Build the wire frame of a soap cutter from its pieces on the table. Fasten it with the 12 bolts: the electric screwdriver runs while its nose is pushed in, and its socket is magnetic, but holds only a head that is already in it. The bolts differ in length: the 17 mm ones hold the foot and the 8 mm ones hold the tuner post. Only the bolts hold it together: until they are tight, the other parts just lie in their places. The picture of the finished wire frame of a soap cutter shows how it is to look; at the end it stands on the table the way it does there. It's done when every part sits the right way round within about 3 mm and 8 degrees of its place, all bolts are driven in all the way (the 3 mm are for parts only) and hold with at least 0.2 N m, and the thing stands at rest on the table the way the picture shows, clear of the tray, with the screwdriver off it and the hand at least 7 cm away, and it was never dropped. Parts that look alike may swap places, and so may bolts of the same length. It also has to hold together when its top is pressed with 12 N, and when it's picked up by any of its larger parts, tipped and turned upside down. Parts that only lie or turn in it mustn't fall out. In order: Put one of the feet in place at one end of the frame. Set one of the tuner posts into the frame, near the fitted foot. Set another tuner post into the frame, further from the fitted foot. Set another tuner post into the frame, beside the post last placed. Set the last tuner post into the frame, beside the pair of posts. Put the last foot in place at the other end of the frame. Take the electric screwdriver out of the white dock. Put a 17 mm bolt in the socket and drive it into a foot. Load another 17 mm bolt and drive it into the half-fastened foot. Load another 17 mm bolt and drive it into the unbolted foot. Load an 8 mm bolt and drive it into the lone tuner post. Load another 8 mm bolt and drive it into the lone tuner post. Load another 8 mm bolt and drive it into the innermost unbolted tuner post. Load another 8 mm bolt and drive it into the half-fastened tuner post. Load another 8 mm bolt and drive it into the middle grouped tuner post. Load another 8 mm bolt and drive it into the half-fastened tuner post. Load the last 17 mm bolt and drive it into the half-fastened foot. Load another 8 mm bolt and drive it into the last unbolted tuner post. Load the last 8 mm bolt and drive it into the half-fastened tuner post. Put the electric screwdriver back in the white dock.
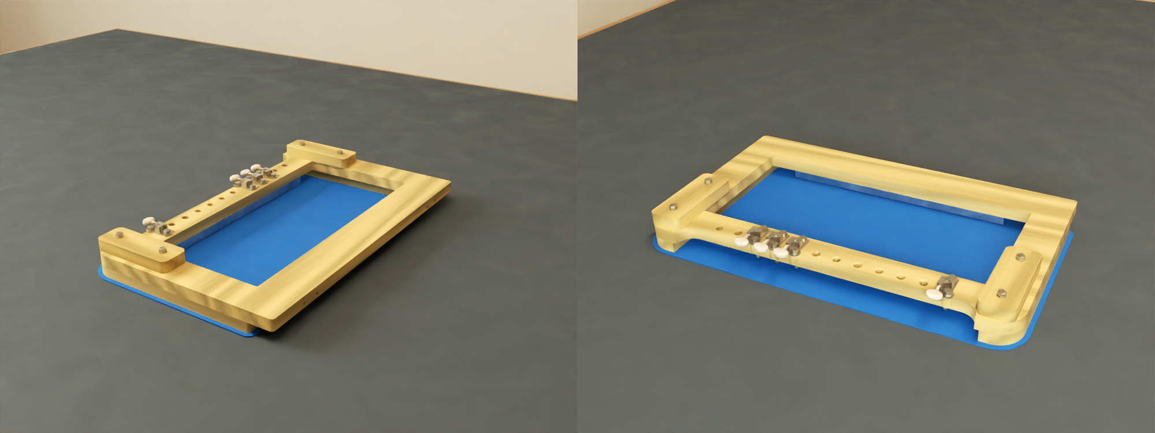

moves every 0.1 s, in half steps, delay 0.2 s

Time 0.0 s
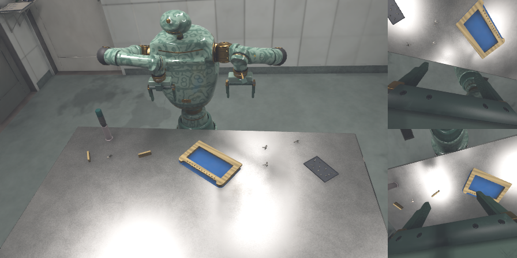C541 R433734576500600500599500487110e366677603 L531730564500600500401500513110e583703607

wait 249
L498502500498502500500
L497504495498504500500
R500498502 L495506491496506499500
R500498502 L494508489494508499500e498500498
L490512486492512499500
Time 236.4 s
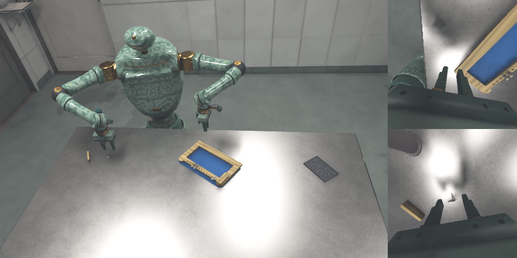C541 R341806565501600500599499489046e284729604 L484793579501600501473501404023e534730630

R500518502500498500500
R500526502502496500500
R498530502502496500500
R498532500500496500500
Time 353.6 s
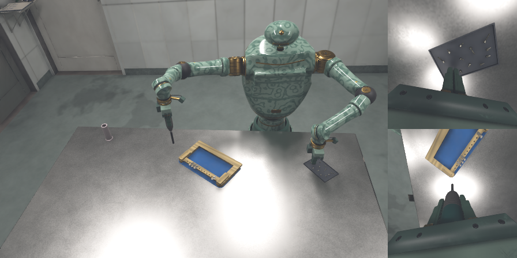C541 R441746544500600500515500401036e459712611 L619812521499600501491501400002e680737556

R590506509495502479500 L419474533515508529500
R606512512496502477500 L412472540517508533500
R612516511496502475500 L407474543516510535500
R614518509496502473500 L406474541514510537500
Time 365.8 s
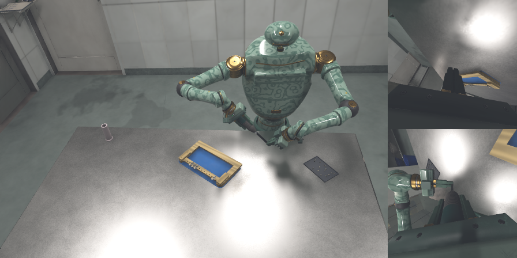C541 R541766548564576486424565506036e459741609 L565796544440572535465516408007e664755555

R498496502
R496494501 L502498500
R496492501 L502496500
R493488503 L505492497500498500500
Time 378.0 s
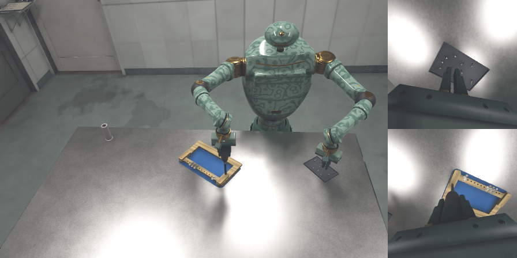C541 R507773507500600499400500510036e482722576 L631809509501600500427501568008e683747558

R500498502
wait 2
Re502488500
hold
R500500502
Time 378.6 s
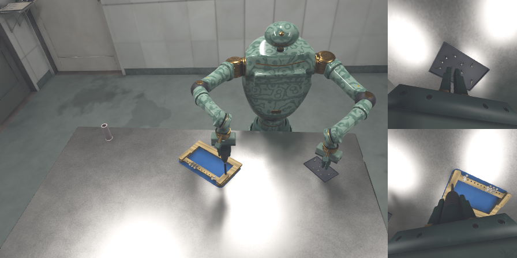C541 R507773507500600499400500510036e481722577 L631809509501600500427501568008e683747558

R500504502
R500508502
R500508502
R500508500
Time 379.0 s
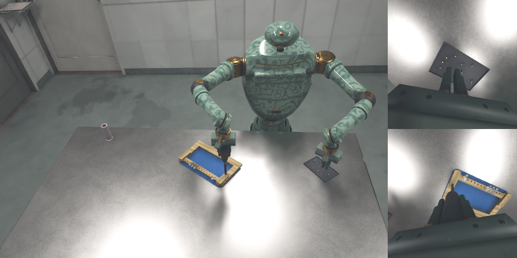C541 R507773507500600498400500510036e481721577 L631809509501600500427501568008e683746558

R500508500
R500508502
R500510502
hold
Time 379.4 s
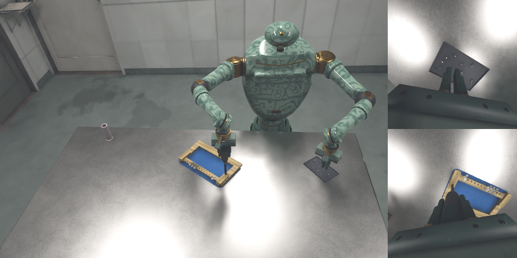C541 R507774507500600499400500510036e482721577 L631809509501600500427501568008e683746558

hold
R500510500
hold
R500510502
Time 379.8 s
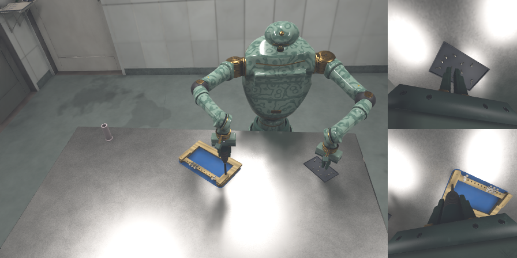C541 R507774507500600498400500510036e481722577 L631809509501600500427501568008e683746558

hold
R498512502
hold
hold
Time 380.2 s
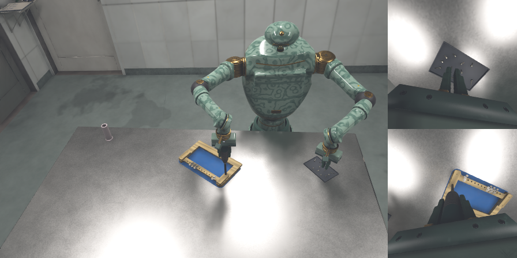C541 R507775507500600498400500510036e481722577 L631809509501600499427501568008e683746558

hold
hold
hold
hold
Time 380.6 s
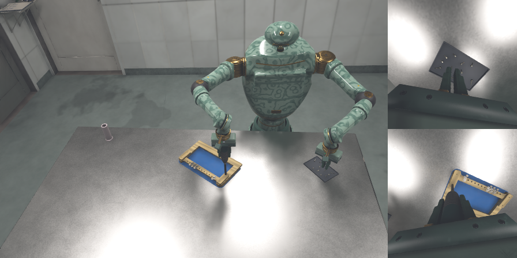C541 R507775507500600498400500510036e481722577 L631809509501600499427501568008e683746558

R500512500
hold
hold
hold
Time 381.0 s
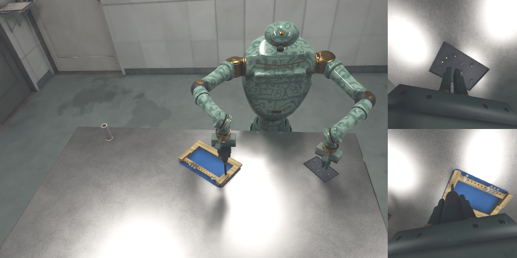C541 R507775507500600498400500510036e481722577 L631809509501600499427501568008e683746558

hold
hold
hold
R500512502
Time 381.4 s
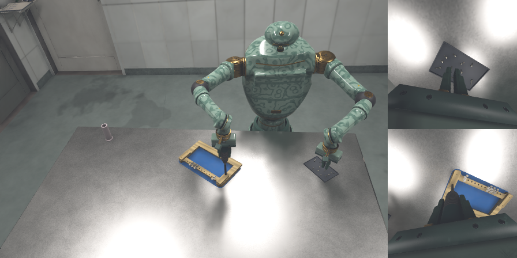C541 R507775507500600499400500510036e482722577 L631809509501600499427501568008e683746558

hold
hold
hold
hold
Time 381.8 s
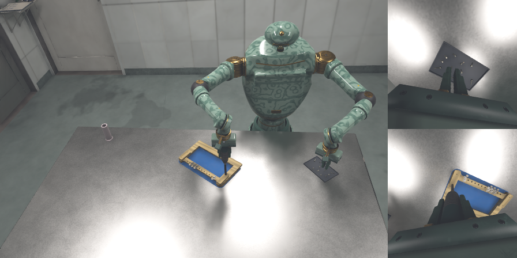C541 R507775508500600498400500510036e481722577 L631809509501600499427501568008e683746558

hold
R498512500
hold
R500512502
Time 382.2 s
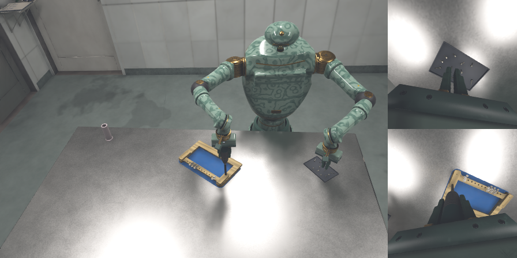C541 R507775507500600498400500510036e481722577 L631809509501600499427501568008e683746558

hold
hold
hold
hold
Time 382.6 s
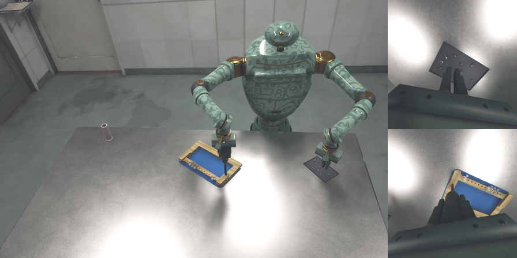C541 R507776507500600498400500510036e481722577 L631809509501600499427501568008e683746558

R500512500
hold
hold
R498512502
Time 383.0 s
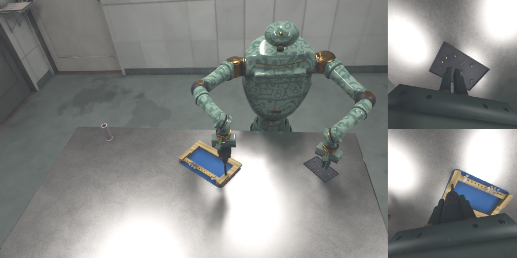C541 R507776507500600499400500510036e481722577 L631809509501600499427501568008e683746558

hold
hold
hold
R500512502
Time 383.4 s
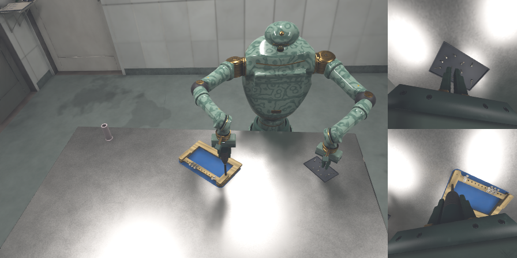C541 R507776507500600498400500509036e481722577 L631809509501600499427501568008e683746558

hold
hold
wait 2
Re502496500
hold
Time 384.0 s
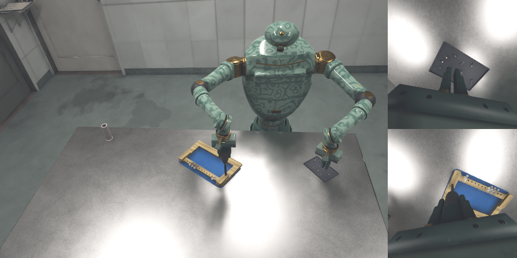C541 R507776507500600498400500510036e481722577 L631809509501600499427501568008e683746558

R500494502
R500468502
R500462502
R500470502
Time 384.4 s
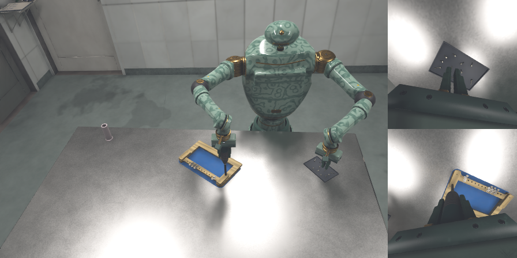C541 R507775507500600498400500510036e482721577 L631809509501600500427501568008e683746559

R502486500
hold
hold
hold
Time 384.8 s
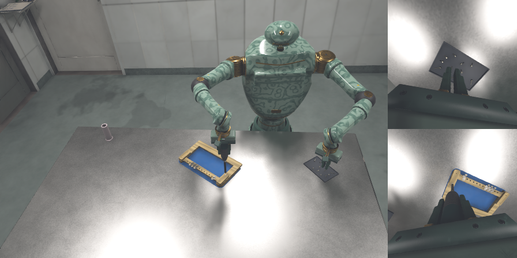C541 R507770507500600499400500510036e482718577 L631809509501600499427501568008e683746559

hold
hold
R500498502
hold
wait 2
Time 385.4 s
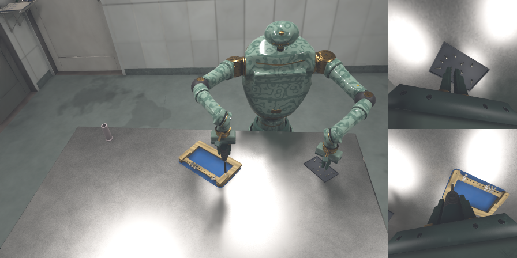C541 R506770507500600499400500510036e482718577 L631809509501600500427501568008e683746559

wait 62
L502502502
L503508505
L503516505
L503520505500502500500
L503522505
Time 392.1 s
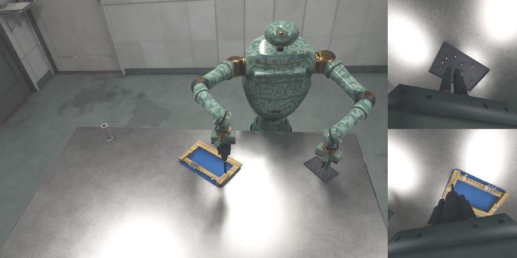C541 R506770507500600499400500510036e482718577 L631810510501600500427501568008e683747559

L505524505
L503520505
L504512503
L502508502
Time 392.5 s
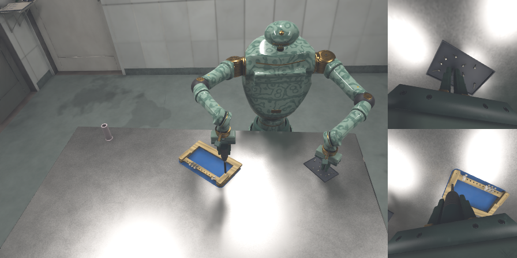C541 R506770507500600499400500510036e482718577 L632815510501600500428501569008e683749560

L500504502
L500502502
hold
hold
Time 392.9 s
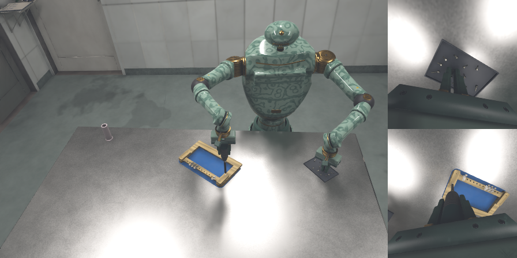C541 R507770507500600499400500510036e482718577 L632817510501600500427501569008e683750560

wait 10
L500502502500500500497
hold
hold
L500502500500500500497
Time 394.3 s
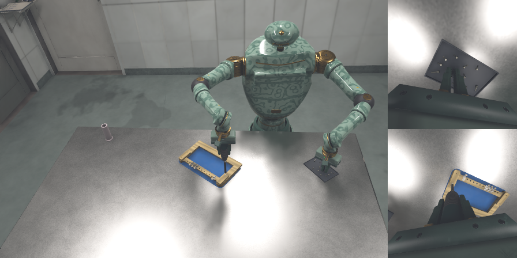C541 R506770507500600499400500510036e482718577 L632817511501600500427501569002e683751560

hold
hold
L502502500500500500504
hold
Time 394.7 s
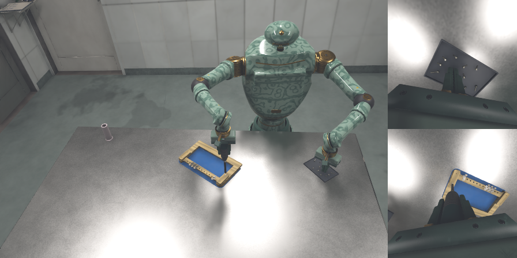C541 R506770507500600499400500510036e482718577 L632817511501600500427501569001e683751560

hold
hold
hold
hold
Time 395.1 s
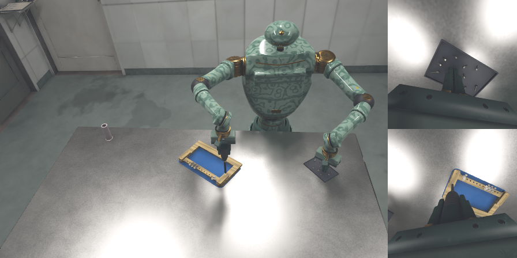C541 R506770507500600499400500510036e482718577 L632818511501600500428501569002e683751560

hold
hold
hold
hold
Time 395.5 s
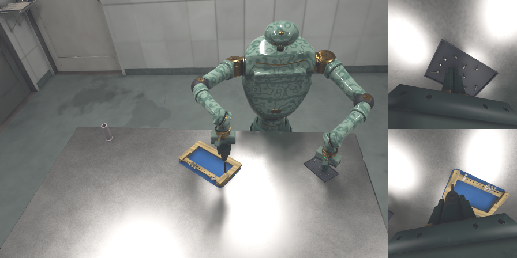C541 R506770507500600499400500510036e482718577 L632818511501600500428501569002e683751560

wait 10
R502494502 L502500500
R502490502 L502496500
R500484502 L502490500
R500480500 L500482502
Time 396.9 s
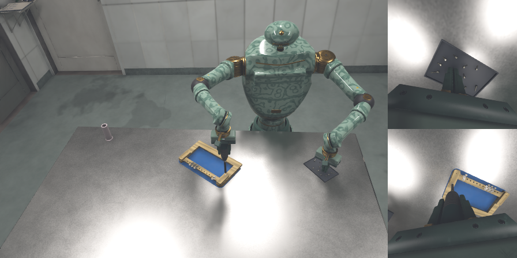C541 R507770507500600499400500510036e482718577 L632817511501600500428501569002e683751560

R504476501 L499476504500504500500
R510474504500502498500 L497472504500508500500
R525478506502502490500 L495474503500518502500
R541482507503504484500 L493478505497528504500
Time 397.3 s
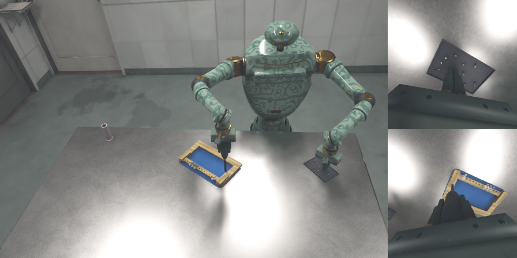C541 R507766507500600499400500510036e483716577 L632814511501600500429501570002e684749560

R563490511504506476500 L491486507495538505500
R580498516507506471500 L491488507495546507500
R590504517508506467500 L488492508493552507500
R597506516508508463500 L488492508493554507500
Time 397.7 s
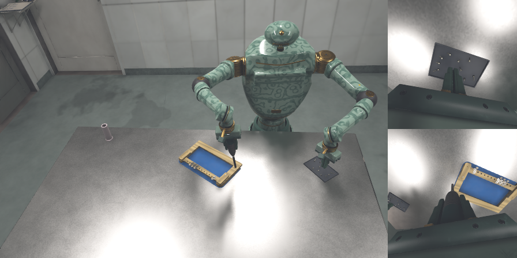C541 R518764509514599502402514514036e483717576 L630810511498600498447501585002e685746560

R599504517508508463500 L488492510491554507500
R599502517510508463500 L488492512491554507500
R600502519511506461500 L488492512489554504500
R598504519511506461500 L486492510489552504500
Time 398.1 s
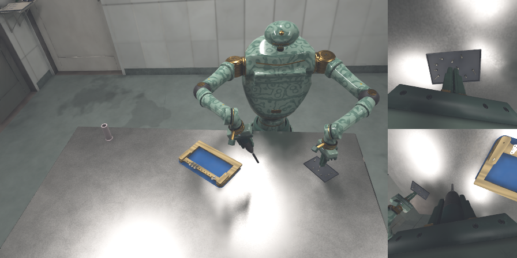C541 R538765512540592506410538521036e485724574 L628808513491599494485505599002e688745561

R596504518510506463500 L486492508487552504500
R593502516512506466500 L488492508487554504500
R582504516511506471500 L488492508487554504500
R568508516508504477500 L486492510486552502500
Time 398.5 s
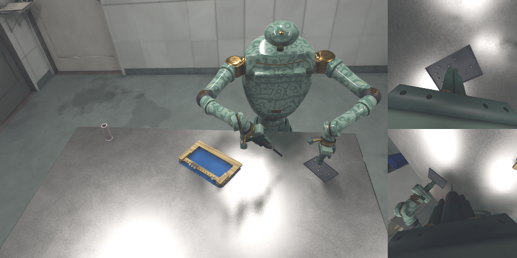C541 R559767516563577511424558528036e487734572 L625807515485598490525513596002e690744562

R551510511505502483500 L486492510484552501500
R535508508502502488500 L488492510484552501500
R522506504 L488492510484552501500
R511506504 L486492510482552501500
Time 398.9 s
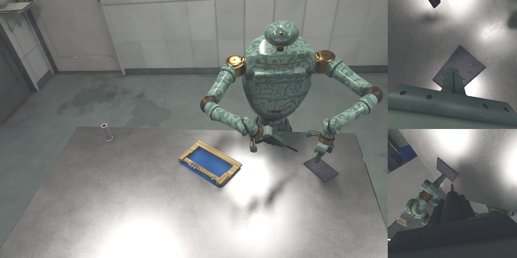C541 R573769518574566514434567534036e491743571 L622806516479597487560523577002e692744563

R506502503 L486492510482552501500
R504500501 L486492510482552501500
L488492510480550499500
R500498502 L488492510478550498500
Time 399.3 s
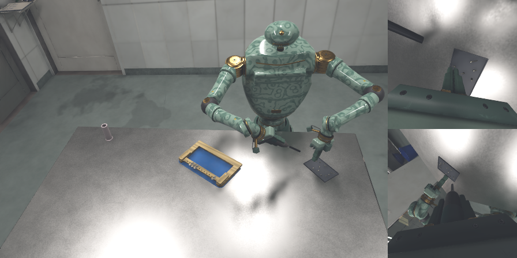C541 R575770519575565513435568534036e492745571 L619804518473595484584531544002e694743565

L486492510478550498500
L486492510478550498500
L488492508478550498500
L488492508476550496500e508488501
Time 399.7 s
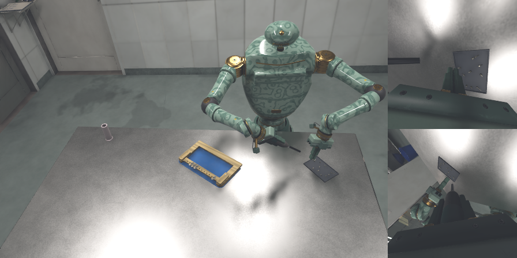C541 R575770519575565513435568534036e492745571 L616803520468593480594534504002e696742566

L488492508474550496500
L488492510474548496500
L488492510474548496500
L488494510474548496500
